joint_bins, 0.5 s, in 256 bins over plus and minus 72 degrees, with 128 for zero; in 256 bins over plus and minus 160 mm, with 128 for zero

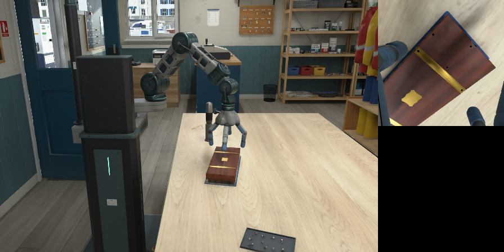R joints 75 40 34 103 3 42 -19, -78 -518 851, -3 0 -100, -14 -99 0, 124, tips 0 -72 157, 124 0 138, 0 71 157, -124 0 139. Torso joints 588. Base. Camera -1498 -456 1374, 95 8 -30, 8 -100 -1

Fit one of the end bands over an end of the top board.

129 129 127 128 126 129 128 197 128 128 128 128 128 128 128 128 128 128 128 128 128 128 128 128
